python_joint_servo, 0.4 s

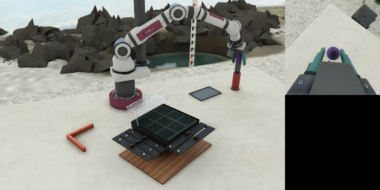R joints -76 52 62 14 58 -79, 60 608 159, -28 41 -87, 83 56 0, 50. Camera 1349 -300 773, -85 24 -47, 29 96 -3
arm.servo_j([-1.324, 0.903, 1.073, 0.239, 1.012, -1.385])
arm.gripper.move(0.050)

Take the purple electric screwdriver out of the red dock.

arm.servo_j([-1.326, 0.911, 1.070, 0.243, 1.004, -1.384])
arm.gripper.move(0.010)
